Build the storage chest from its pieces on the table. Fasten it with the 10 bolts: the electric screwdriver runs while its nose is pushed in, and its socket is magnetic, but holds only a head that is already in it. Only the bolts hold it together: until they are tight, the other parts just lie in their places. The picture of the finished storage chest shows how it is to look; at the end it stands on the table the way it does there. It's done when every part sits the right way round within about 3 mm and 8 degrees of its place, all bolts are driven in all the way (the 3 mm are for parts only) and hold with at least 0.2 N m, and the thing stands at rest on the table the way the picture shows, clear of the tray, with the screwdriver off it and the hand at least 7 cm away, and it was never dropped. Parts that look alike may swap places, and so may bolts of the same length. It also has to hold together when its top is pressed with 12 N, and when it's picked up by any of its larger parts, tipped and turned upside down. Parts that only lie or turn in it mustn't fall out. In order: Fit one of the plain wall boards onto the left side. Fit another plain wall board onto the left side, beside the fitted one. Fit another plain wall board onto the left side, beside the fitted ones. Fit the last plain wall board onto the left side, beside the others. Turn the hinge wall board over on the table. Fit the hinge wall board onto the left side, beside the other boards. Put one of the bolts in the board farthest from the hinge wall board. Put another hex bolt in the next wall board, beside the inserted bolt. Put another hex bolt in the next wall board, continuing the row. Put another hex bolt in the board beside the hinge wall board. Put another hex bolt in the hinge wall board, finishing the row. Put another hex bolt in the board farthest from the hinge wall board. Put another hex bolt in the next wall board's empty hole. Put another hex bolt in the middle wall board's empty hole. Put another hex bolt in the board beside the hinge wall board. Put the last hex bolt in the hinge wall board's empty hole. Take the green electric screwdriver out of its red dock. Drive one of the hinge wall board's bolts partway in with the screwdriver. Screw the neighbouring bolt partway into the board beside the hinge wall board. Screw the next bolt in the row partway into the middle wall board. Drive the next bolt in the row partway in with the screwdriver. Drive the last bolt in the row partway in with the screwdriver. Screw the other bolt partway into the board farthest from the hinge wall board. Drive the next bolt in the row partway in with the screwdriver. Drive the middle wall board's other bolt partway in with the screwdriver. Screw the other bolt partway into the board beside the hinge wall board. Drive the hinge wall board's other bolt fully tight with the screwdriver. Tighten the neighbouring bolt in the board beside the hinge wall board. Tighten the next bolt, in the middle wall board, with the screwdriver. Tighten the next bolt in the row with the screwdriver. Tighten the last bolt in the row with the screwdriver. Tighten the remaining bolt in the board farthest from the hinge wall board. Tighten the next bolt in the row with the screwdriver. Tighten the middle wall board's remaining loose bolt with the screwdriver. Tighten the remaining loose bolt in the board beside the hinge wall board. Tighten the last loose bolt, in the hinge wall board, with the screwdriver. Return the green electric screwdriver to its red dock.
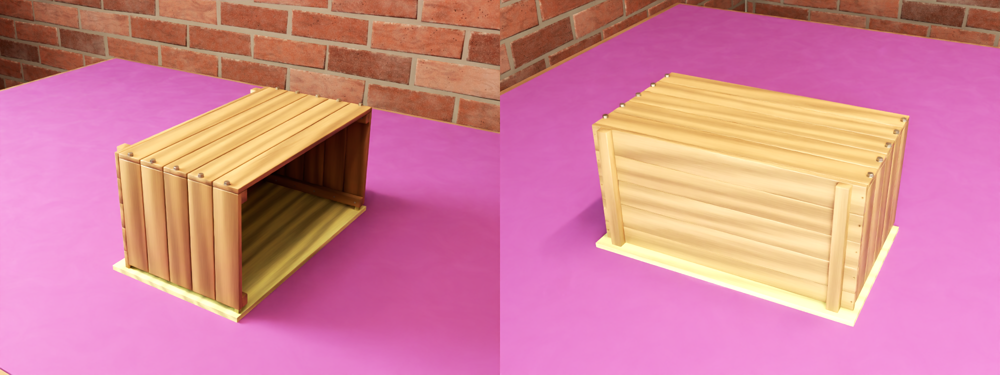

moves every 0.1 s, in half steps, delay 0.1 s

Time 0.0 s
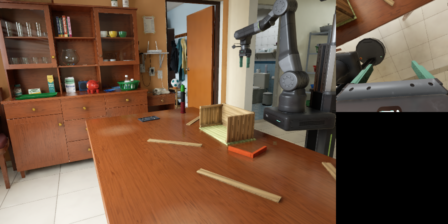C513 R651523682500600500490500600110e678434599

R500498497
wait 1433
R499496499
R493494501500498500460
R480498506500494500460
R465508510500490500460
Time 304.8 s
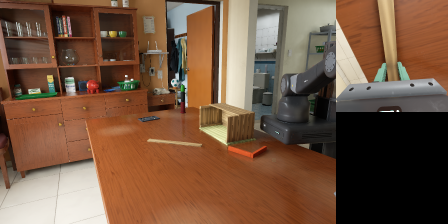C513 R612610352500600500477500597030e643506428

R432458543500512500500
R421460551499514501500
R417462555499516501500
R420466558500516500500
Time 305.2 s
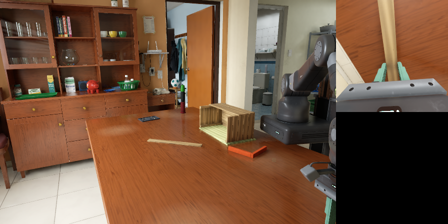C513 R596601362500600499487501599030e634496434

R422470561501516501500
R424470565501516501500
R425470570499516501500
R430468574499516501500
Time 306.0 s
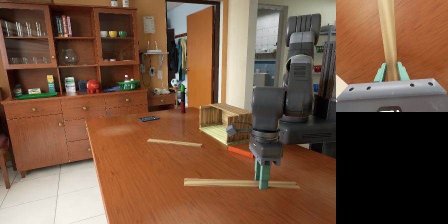C513 R564588392499600499512501599030e617480452

R448470586500516500500
R452470588500516500500
R458472591501518501500
R462476592501518501500
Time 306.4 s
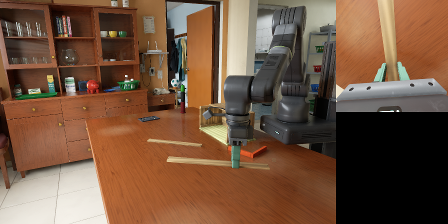C513 R551581414499600500526501596030e612472463

R464478593501516501500
R466480596501516501500
R471480598501518499500
R476480600501518499500
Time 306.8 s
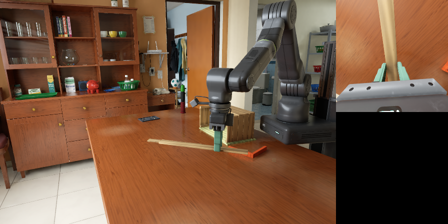C513 R543577435499600500539500592030e608465474

R482478603501516501500
R488478606501516501500
R493480609503518500500
R497484610501518499500
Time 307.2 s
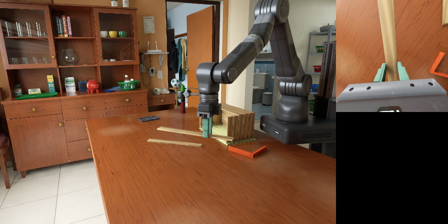C513 R540574455499600501549500587030e608458487

R502486609501518499500
R507486606503518500500
R513488603504518499500
R519492603503520497500
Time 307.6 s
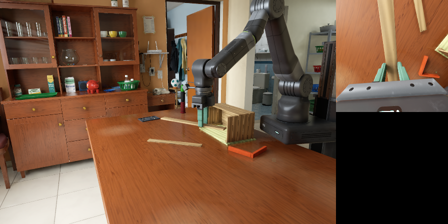C513 R541571479500600502561499579030e609452498

R522494603501520499500
R524494600501518499500
R530492597503518497500
R537492596503520497500
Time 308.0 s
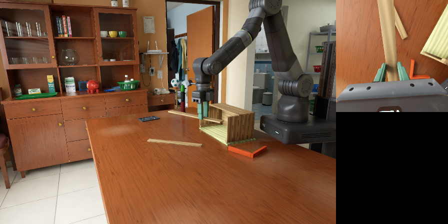C513 R546570504502600503573496568030e612447509

R543494596503520497500
R548496593503520497500
R554498590503520497500
R561498586503520497500
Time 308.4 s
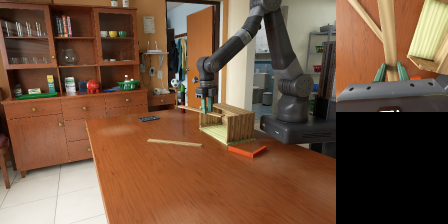C513 R555569522505600504582494557030e617443519

R565496582501520496500
R572498578501520496500
R577502573501520496500
R572506563501518496500
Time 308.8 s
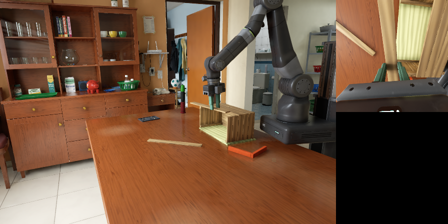C513 R572569542508600503590491542030e624439527

R562510551503516497500
R547514535501512499500
R528518520501506499500
R513516507501502499500
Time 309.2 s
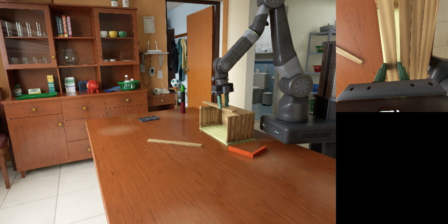C513 R582572550510599502593490534030e626438530

R503512500
hold
hold
hold
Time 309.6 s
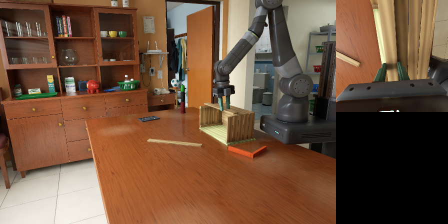C513 R583574550510599503594489534030e625439530

hold
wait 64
R501502499
R501506499
R501508499
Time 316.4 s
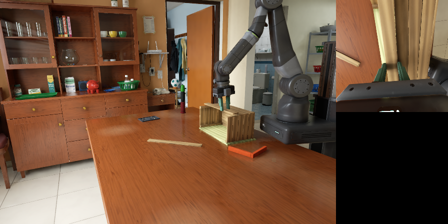C513 R583575550510599503594489534030e624439530

R503508497
R503506497
R503504500
hold
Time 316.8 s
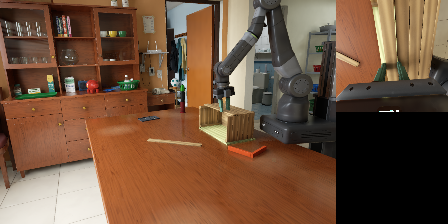C513 R583576550510599503594489534030e623440530

hold
R500500500500500500514
R500500500500500500505
hold
hold
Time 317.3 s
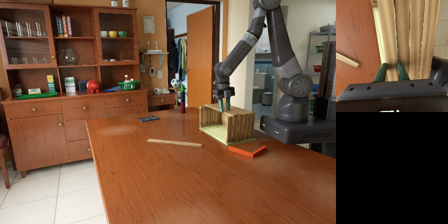C513 R583576550510599503594489534036e622440530

hold
hold
R503500500
R504500501
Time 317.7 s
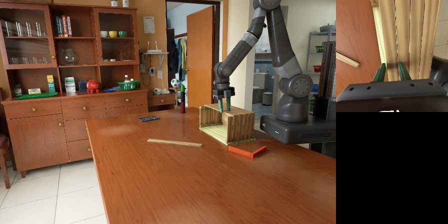C513 R583576550510599503594489534035e622440530

R507500501
hold
R506500500
R504500501
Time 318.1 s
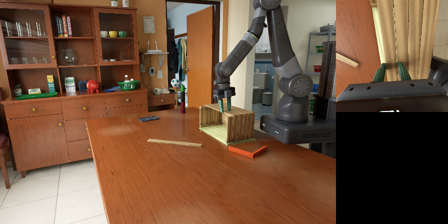C513 R583576550510599503594489534036e623440530

R507500501
hold
R504500501500500500510
hold
hold
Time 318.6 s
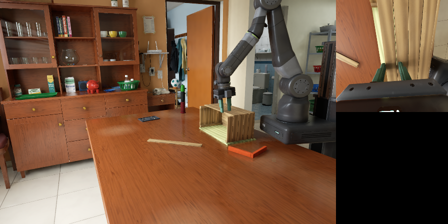C513 R584576550510599503594490534036e623439530

hold
R503500500
hold
hold
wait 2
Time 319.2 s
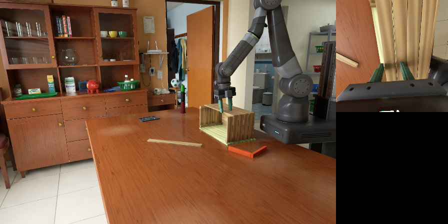C513 R584576550510599503594490534046e623439530

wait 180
R500498500
R500494500
R496488499499498501505
R482478496499492504500
R466470492500488508500
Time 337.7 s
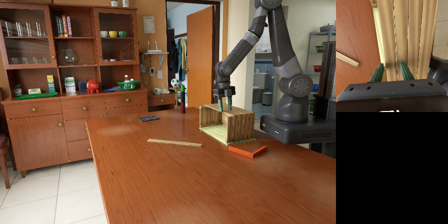C513 R582574550508600503593491536049e625439530

R446466486500480514500
R428464479499472518497
R418468472499468518500
R415476466500464517500
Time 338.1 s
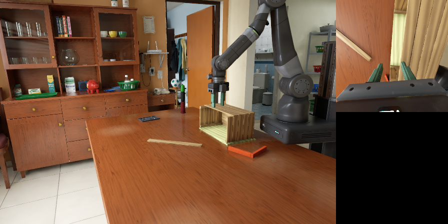C513 R567566546496600503584502554051e627438528

R416492465500462514507
R421508463499462510500
R426530463500464506500
R436550462501466501500
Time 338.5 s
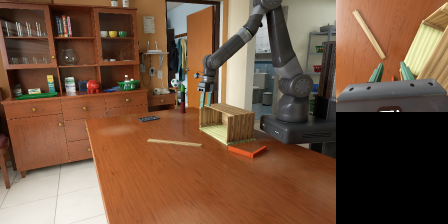C513 R549568538488599500565507576048e617442525

R449566463501468496500
R459578465501470493500
R472584469503474492500
R480584475501476490500
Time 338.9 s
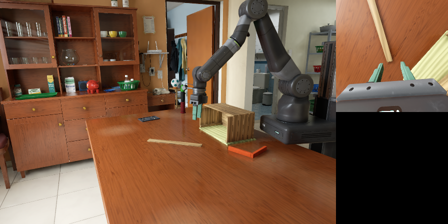C513 R539585530494600500546503589048e599454520

R487574479500480492500
R493560484500484494500
R500540489501488496500
R501522493500494497500
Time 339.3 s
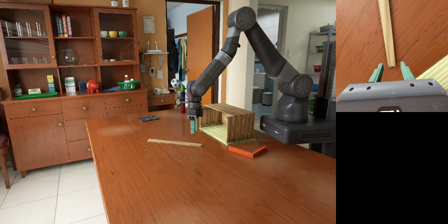C513 R537600526500600500534500594048e588463517

R501508496
hold
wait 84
R501500501500500500492
R503504500
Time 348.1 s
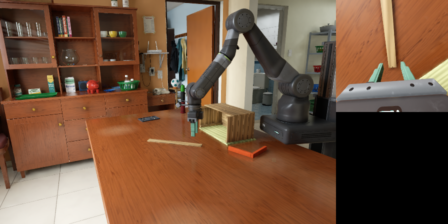C513 R537600526500600500534500594048e588464517

R507510499
R516522496
R521538493
R523546491
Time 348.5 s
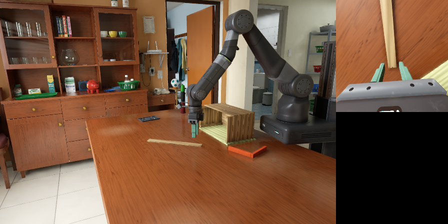C513 R539604525500600500534500594040e585467516

R523546491
R518538493
R513526496500498500500
R507516499
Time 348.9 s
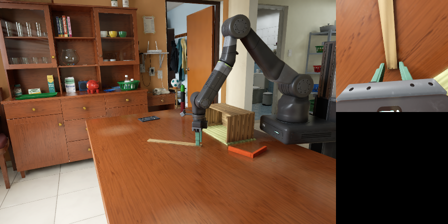C513 R543614523500600500533500594040e582472514

R503508500
hold
R501502501
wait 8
R501500501
R501498501500500500497
R501496501
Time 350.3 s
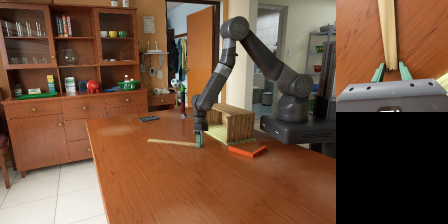C513 R543615523500600500533500594040e581472514

hold
R500498500500500500497
hold
R503500500500500500497
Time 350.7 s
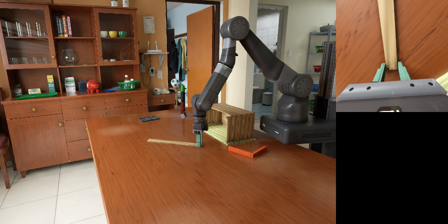C513 R543615523500600500533500594034e581472514

R503498500
hold
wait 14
R503494500
R504488499
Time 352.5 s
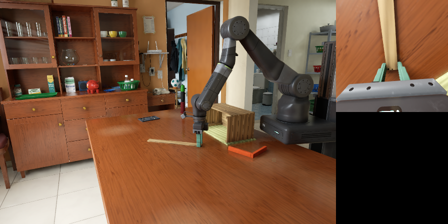C513 R543614523500600500533500594032e582472514

R506474497
R508460497
R513442499
R514426497
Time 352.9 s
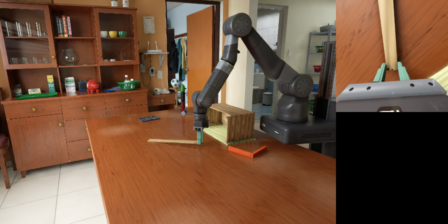C513 R545608523500600500533500594032e587465514

R513412496
R508404497
R501400501
R493398504
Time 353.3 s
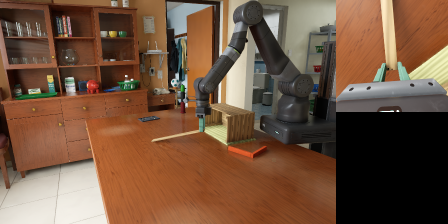C513 R547588522500600500533500594032e601452516

R483400506
R476402507
R466404509
R459408513
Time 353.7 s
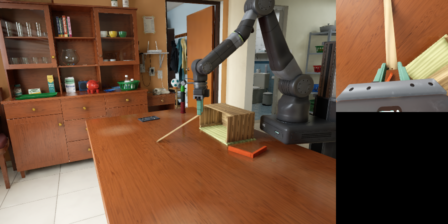C513 R542566523500600500533500594032e612445519

R459418510499500499500
R465426504499500496500
R483434483497500489500
R504442459494500483500
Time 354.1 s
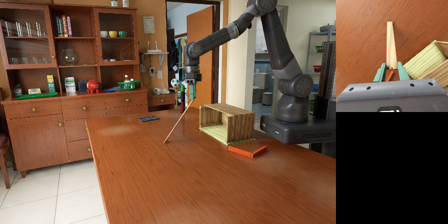C513 R534549525503600499533500594032e613445521

R528452435491500477500
R546462419489502472500
R556474412489500469500
R561484411489500469500
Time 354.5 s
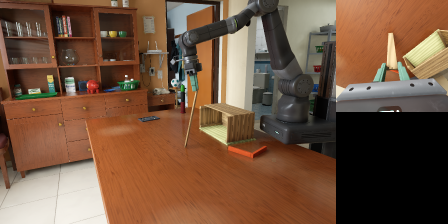C513 R542538507524597491533500594032e613445516

R562494409487500468500
R562500409486500466500
R562502409487500465500
R559502409489500466500
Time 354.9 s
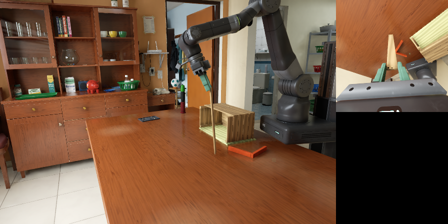C513 R555538487547586483533500594032e611447510

R545508421490500470500
R524514439491500475500
R490522468491502483500
R459528496494502492500
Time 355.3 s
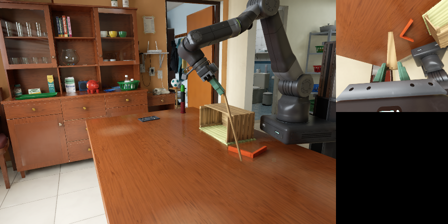C513 R561540474562576479533500594032e604453504

R435532517499500501500
R421534529503500511500
R414538533507500518500
R411544533509500523500
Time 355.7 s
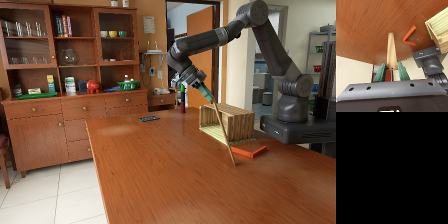C513 R545547478559578479533500594032e593463504

R412550529509500525500
R417552527509502528500
R421558529510502530500
R424566529510500530500
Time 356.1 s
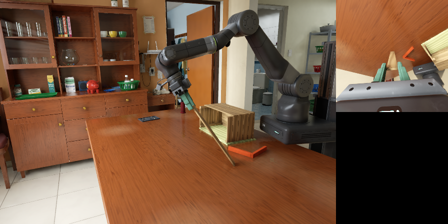C513 R524560485541590485534500594032e585471504

R428574527510500530500
R429578526510500530500
R436582524511500531500
R445584524511500531500
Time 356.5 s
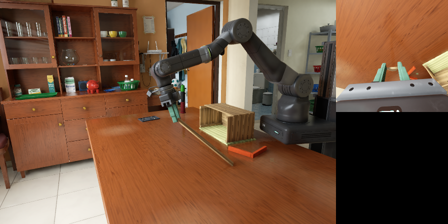C513 R508577490521597492534500594032e579479503

R452586523510500527500
R455588520509500525500
R465590516506500520500
R472586511504500516500
